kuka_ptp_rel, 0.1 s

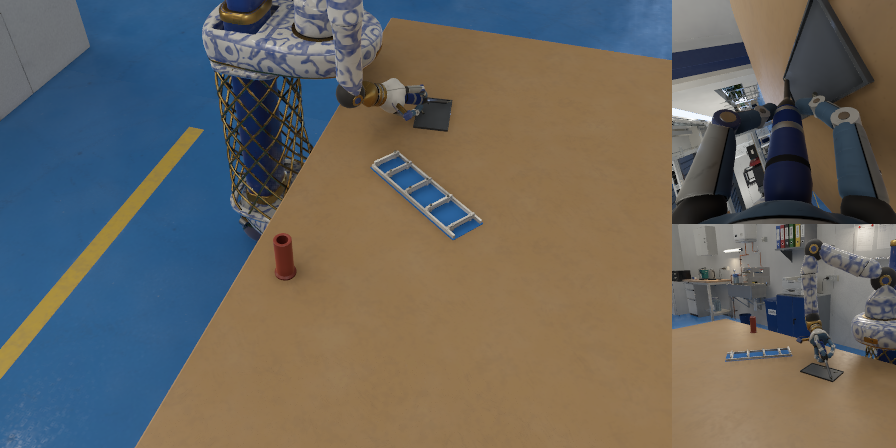R joints 61 60 5 125 71 61 34, 379 -79 57, 56 73 -39, -67 12 -73, 20, tips 0 -16 146, 22 10 146, -10 8 145. Torso joints 543. Base. Camera 662 -1563 1056, -24 67 -71, 94 33 -1

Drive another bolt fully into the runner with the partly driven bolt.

PTP_REL {A1 -0.50, A2 -0.21, A3 -0.43, A4 0.11, A5 0.40, A6 0.17, A7 4.03}
GRIP(18.9)
